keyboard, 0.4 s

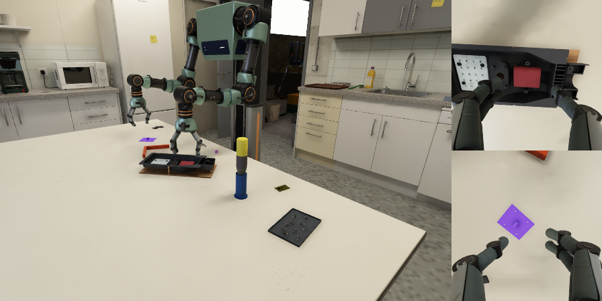R -495 348 1404, 0 100 0, -78 0 -63, 60, tips 0 -39 145, 12 38 147, -12 39 147. L -168 371 995, -3 100 -1, 99 2 -15, 81, tips 0 50 148, 12 -48 149, -12 -48 149. Base. Camera 1221, 0 35 94, 100 0 0

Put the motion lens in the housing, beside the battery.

L> z45 thumb 0 15 -3 index 0 -13 -2 middle 0 -15 -2
